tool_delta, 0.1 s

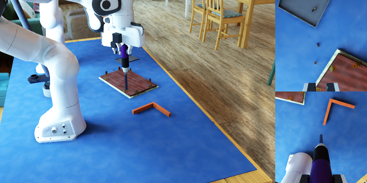R -63 426 1132, 0 100 0, 77 0 -64, 31. L -138 642 1667, 0 100 1, 91 0 -42, 14. Camera 758, -1 49 87, 100 2 0

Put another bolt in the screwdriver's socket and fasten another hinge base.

R500500499500500500469 L516494528500500485494
